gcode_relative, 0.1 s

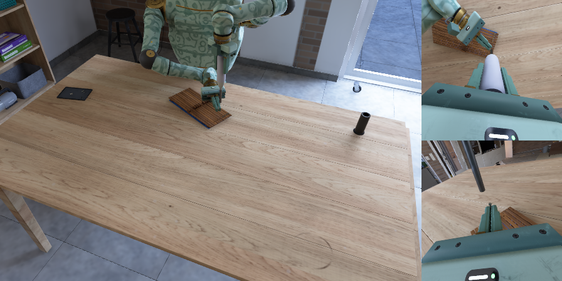R 531 140 63, 90 38 -21, 39 -92 0, 2. L 543 152 275, 0 0 -100, 56 83 0, 36. Base. Camera 1688 298 948, -72 -12 -68, -17 99 1

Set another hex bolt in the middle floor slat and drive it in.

T1 G91 G1 X0.0 Y0.6 Z0.2 A0.1 B-0.2 C0.1 S0.0
T2 G91 G1 X0.0 Y0.0 Z0.0 A0.0 B0.0 C0.0 S26.0
